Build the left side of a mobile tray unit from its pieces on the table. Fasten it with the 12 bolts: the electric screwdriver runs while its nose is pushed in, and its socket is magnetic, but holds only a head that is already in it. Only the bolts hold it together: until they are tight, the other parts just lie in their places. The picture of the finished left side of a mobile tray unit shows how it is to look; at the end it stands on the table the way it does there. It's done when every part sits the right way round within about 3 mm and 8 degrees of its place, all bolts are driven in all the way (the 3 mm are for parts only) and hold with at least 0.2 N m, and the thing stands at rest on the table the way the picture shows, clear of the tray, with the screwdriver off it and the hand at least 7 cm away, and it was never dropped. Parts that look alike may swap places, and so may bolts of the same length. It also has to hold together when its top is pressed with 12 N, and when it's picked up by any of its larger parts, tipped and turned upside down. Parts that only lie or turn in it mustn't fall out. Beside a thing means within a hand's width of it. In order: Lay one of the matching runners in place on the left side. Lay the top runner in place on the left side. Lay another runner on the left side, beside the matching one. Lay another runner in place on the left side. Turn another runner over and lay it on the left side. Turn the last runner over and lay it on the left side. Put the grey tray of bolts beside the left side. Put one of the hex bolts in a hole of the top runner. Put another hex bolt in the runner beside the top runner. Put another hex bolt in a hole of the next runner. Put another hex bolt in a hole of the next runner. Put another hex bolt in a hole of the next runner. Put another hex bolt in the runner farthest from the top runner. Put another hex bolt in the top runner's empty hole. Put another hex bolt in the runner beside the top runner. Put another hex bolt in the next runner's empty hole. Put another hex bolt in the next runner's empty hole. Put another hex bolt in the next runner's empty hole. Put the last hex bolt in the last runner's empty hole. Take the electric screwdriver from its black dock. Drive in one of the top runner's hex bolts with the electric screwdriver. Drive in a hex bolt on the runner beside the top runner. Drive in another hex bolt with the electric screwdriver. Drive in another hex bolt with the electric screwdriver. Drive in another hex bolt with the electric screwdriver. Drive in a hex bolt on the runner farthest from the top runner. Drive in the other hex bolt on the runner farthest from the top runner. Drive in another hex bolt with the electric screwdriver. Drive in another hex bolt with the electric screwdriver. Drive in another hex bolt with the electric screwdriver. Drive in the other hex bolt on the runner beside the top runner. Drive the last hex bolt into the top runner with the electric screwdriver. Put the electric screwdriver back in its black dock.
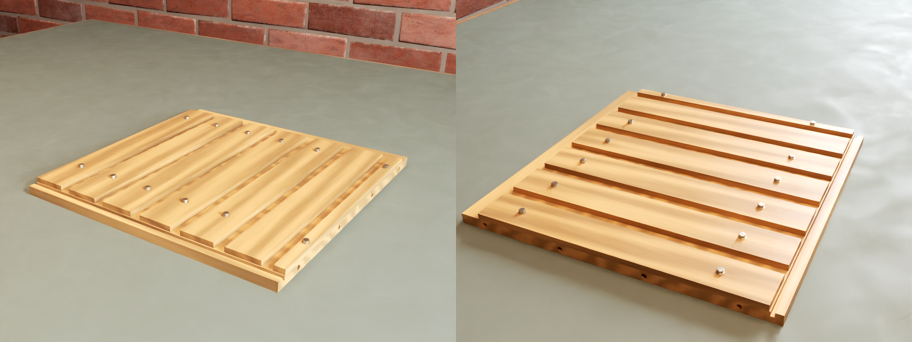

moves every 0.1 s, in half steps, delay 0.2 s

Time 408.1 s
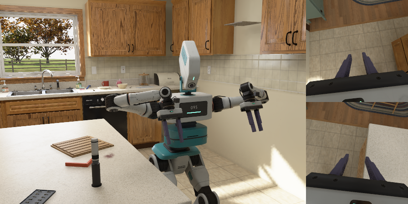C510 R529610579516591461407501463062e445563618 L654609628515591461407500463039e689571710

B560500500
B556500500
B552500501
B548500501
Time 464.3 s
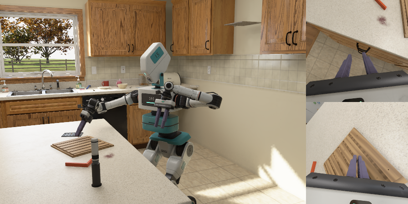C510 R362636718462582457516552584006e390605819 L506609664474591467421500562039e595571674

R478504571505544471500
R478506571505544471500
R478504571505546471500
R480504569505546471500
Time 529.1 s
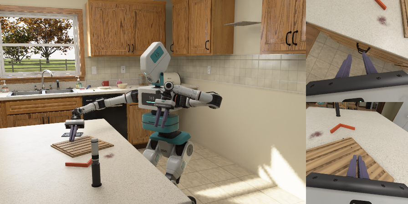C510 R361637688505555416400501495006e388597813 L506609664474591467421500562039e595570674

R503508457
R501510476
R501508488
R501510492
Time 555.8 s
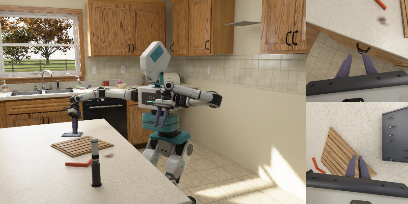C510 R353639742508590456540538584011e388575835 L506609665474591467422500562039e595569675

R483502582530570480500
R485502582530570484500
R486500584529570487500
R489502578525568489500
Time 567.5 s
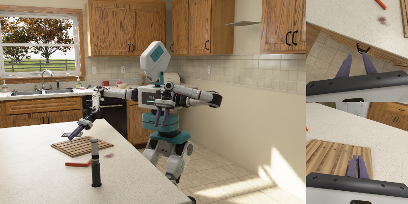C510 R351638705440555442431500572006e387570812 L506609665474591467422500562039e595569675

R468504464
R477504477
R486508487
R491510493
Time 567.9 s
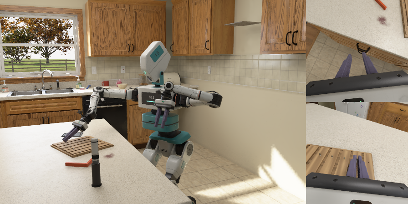C510 R344639697440555442431500572006e387571805 L506609664474591467421500562039e595569675

R495508495
R498506498
hold
R498504498
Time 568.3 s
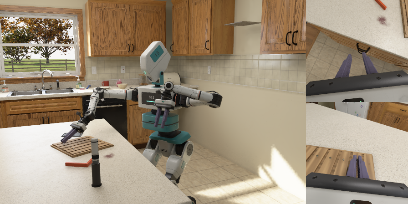C510 R343641696440554442431500572006e388572803 L506609664474591467422500562039e595569675

hold
R498502498498500502500
R498502498496500504500
R498502498495500507500
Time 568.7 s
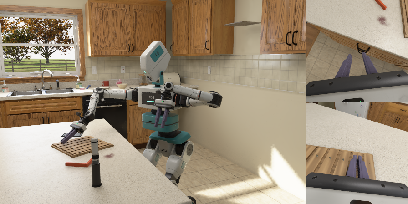C510 R343642696439554441431500572006e388573803 L506609665474591467422500562039e595569675

R498502498491500509500
R500502500486500514500
R500502502482500516500
R500502502484498516500
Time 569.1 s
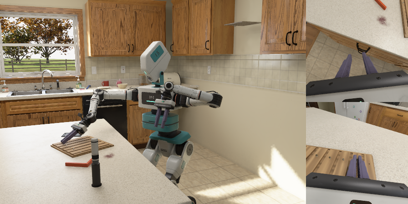C510 R343642696435545438431500572006e387577805 L507609665474591467422500562039e595569675

R500502500486498516500
R500502500487500512500
R500502500493500507500
R500502500496500504500
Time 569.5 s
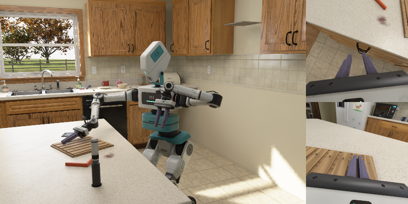C510 R343642697432531434430500572006e387585807 L506609665474591467422500562039e595569675

hold
hold
hold
hold
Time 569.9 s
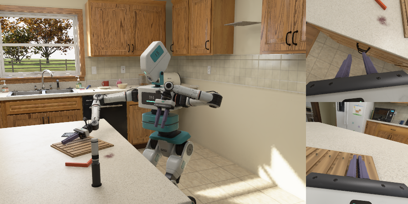C510 R343642697431528433430500572006e387586807 L506609664474591467421500562039e595569675

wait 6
R500500500500500500515
R500500500500500500508
hold
hold
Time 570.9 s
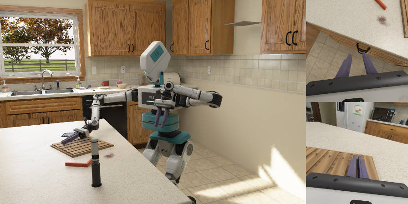C510 R343642697431528433430500572006e387586807 L506609664474591467422500562039e595569675

hold
hold
hold
hold
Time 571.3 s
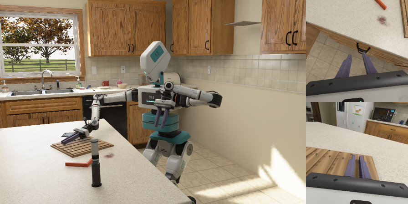C510 R343642697431528433430500572014e387586807 L506609664474591467422500562039e595569675

R500494500
R500484500500502498500
R495476509497508494500
R491470523492518487500
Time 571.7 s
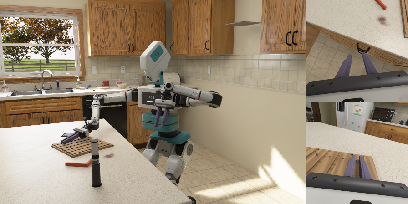C510 R343641697431529434431500572014e387585807 L506609664474591467422500562039e595569675

R483476544487532477500
R475486563482546466500e499486508
R471498576477556458500 Le498506500
R471504580477560456500e499492506
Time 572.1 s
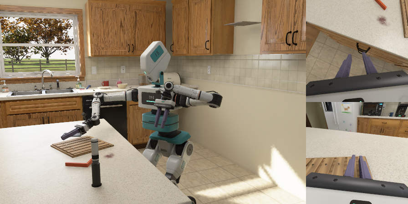C510 R340636706422536448451518585014e386582810 L506609664474591467422500562039e595568675

R471508582477562456497
R473500580477562456500
R477510581477562454507
R479506579477562456500
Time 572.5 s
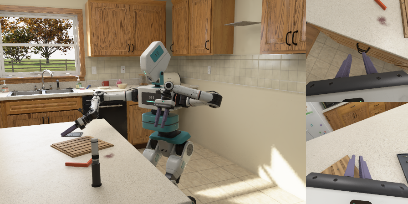C510 R334637724420556477504543590014e386580813 L506609665474591467422500562039e595569675

R479506581477562456500
R481506579477560456500
R483506577477560456500
R483504575477562456500
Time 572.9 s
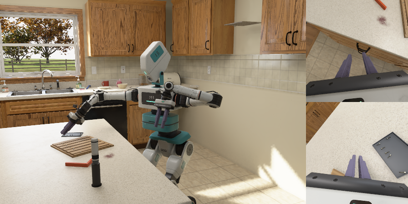C510 R330638742438578499558547566011e386580816 L506609664474591467422500562039e595569675

R484504570477560456500
R486504570477560456500e501492508
R487506562479554460500 Le498504498
R491512547482542470500
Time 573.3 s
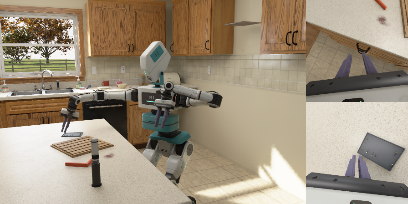C510 R327639758469595505593529521011e386579819 L506609664474591467422500562039e595569675

R496518531490528481500
R496516517495514491500
R499512506
R500506500
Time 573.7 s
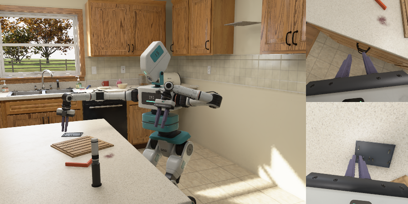C510 R325642765487599500599513497011e386580819 L506609665474591467421500562039e595570674

hold
hold
hold
hold
hold
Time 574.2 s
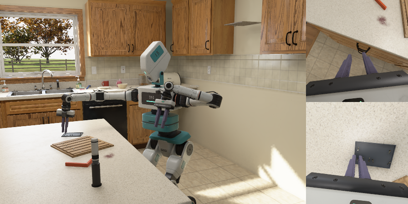C510 R325643766486599500599514497011e386580819 L506609664474591467422500562039e595570674

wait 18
R500502500
R500508500
R500514500
R502518500
R502518500
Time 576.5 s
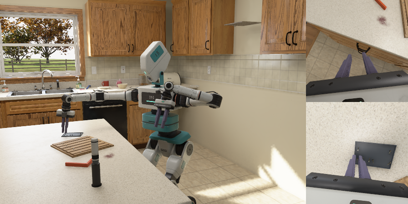C510 R325644765486599500599514497011e386581819 L506609664474591467422500562039e595570674

R500516500
R500512500
hold
R500502500
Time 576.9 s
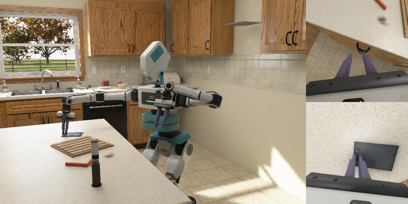C510 R325648765486599501599514497011e386582820 L506609664474591467422500562039e595570674

R500502500
R500502500500502500489
hold
hold
hold
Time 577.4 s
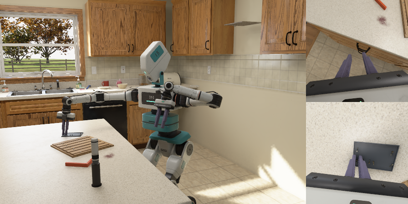C510 R326648765486599501599514496006e386582820 L506609664474591467422500562039e595570674

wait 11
R500496500
R500486500
R502470496502492504500e500482500
R505460487505482509500 Le500500500
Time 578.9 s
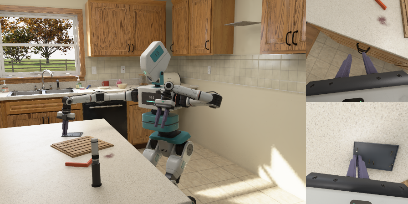C510 R326647765486599501599514496006e386582820 L506609664474591467422500562039e595570674

R509464475512468517500e500484504
R514476462517450524500
R518480452520438530500
R520490449522434534500
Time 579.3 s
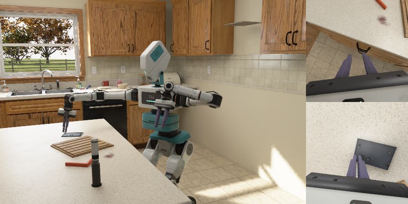C510 R327639760473596504594525522006e386578820 L506609664474591467421500562039e595569674

R520490443522432536500
R523490441522430534500e500494504
R523490441522430534500 Le498506500
R523490439522432536500e500498504
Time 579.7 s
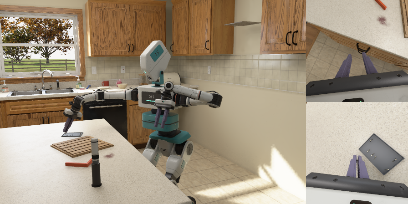C510 R332637748448585499560538570006e386578821 L506609664474591467422500562039e595569674

R525490439522432536500 Le498504500
R529486436522430534500e501496508
R529492438522430534500
R531490436520430534500
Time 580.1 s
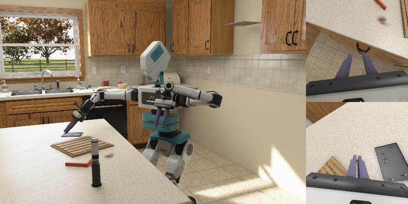C510 R338635734432570480504531595006e386579822 L507609665474591467422500562039e595569675

R531496440522434534500
R529496440520438532500
R522504449515448524500
R510516463510464517500
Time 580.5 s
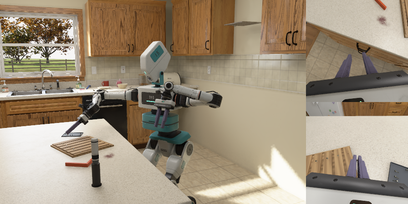C510 R344633720432558455451510587006e386579824 L506609664474591467422500562039e595569675

R499518474505482509500
R494516485502494504500
R495512495
hold
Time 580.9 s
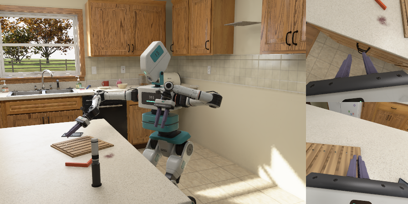C510 R345636714436555446436500577006e386580823 L506609664474591467421500562039e595569675

hold
hold
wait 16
R491502493498500502500e499494494
R478502480497500506500
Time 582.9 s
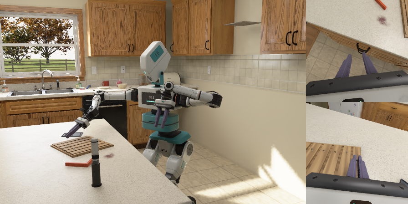C510 R344637714436555447436500577006e386581823 L506609664474591467422500562039e595569675

R466502470493498509500
R460504466491500509500
R466504472493500507500
R480506482496500504500
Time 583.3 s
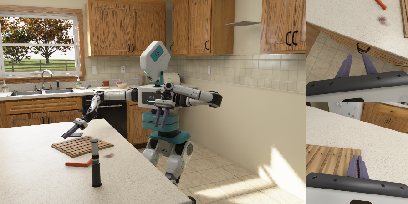C510 R339638709433550444436500577006e386582817 L506609664474591467421500562039e595569675

R489508491
R493508495
R496506496
R500506498
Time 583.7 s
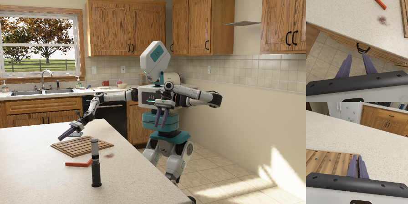C510 R334639706432547443436500577006e386584814 L506609664474591467422500562039e595569675

R500504498
R498502498
R498502498
R498502498498500502500
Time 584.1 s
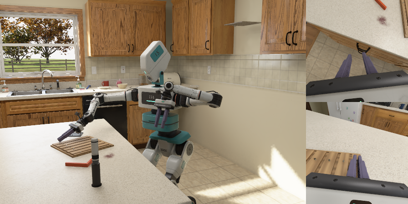C510 R334640705432547443436500577006e386584814 L506609664474591467422500562039e595569675

R498504500496500504500
R498504500495500507500
R500504502491500511500
R500504504488500516500
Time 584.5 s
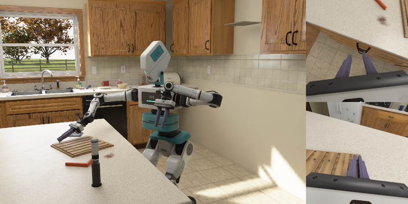C510 R334640705431543442436500577006e386586814 L506609664474591467422500562039e595569675

R502504504487500514500
R502506504491500509500
R502508502496500504500
R502510502
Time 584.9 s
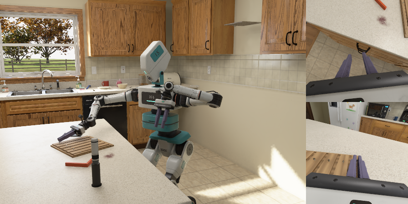C510 R334640705427530438436500577006e387591816 L506609665474591467422500562039e595569675

hold
hold
hold
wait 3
R502504502
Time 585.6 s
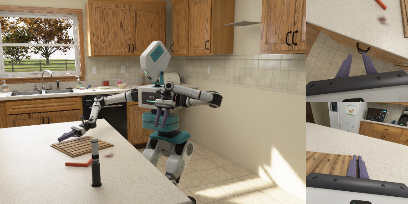C510 R334640705426527438436500577006e387592816 L507609665474591467421500562039e595569675

R500498500
R498498500509500489500
R496498500518502478500
R498500500520500480500
R502502498513500486500
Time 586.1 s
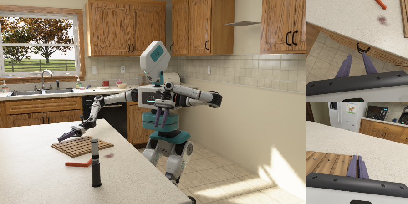C510 R334640706428535440436500577006e387588816 L506609664474591467422500562039e595569675

R500504500505500493500
hold
R498502498
R498502496
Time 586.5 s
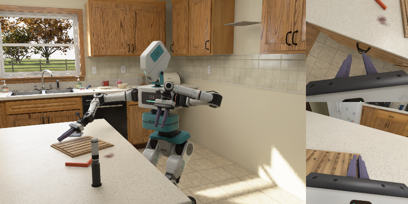C510 R334640705432546443436500577006e386585815 L506609664474591467422500562039e595569675

R498504496
R496504498498500502500
R496504500495500507500
R498504500491500509500
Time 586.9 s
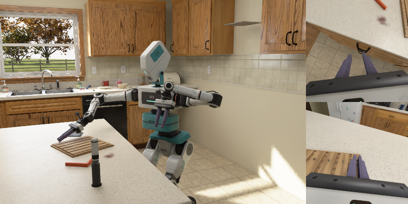C510 R334640705432546443436500577006e386585814 L507609665474591467422500562039e595569675

R500504502489500513500
R502506504488500516500
R502506504489500511500
R504506504495500507500
